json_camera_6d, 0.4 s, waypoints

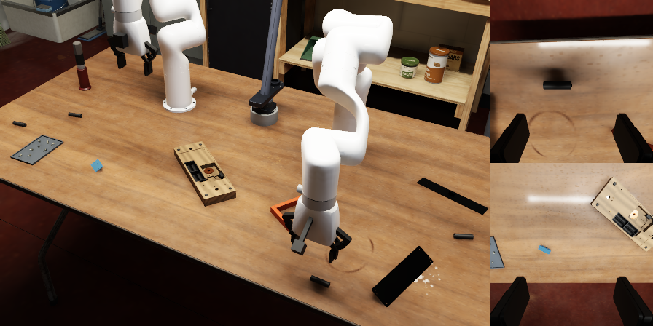R -322 -282 1622, 0 81 58, 88 28 -39, 89. L 165 205 1324, 0 81 59, -86 -30 42, 89. Camera 1049, 0 -81 -58
{"right": {"position": [-0.322, -0.282, 1.622], "rotation": [0.481, -0.512, 0.712, 0.877, 0.278, -0.392], "gripper": 0.089}, "left": {"position": [0.165, 0.205, 1.324], "rotation": [-0.511, 0.506, -0.695, -0.859, -0.298, 0.416], "gripper": 0.089}}

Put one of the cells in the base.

{"right": {"position": [-0.338, -0.269, 1.628], "rotation": [0.517, -0.465, 0.719, 0.856, 0.315, -0.411], "gripper": 0.062}, "left": {"position": [0.183, 0.230, 1.331], "rotation": [-0.511, 0.506, -0.695, -0.859, -0.298, 0.416], "gripper": 0.062}}
